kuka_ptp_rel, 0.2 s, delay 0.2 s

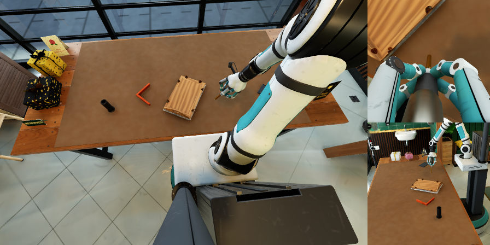R joints 28 15 130 31 41 71, 445 -107 171, 14 31 -94, -53 -78 -33, 20, tips 0 -22 143, 17 -7 141, 10 12 140, -10 13 142, -19 -7 143. Torso joints 675. Base. Camera -1 180 836, 38 -4 -92, -10 -100 0

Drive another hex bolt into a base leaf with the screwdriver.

PTP_REL {A1 -9.55, A2 -1.88, A3 1.38, A4 -6.66, A5 -1.36, A6 4.15}
GRIP(5.3)
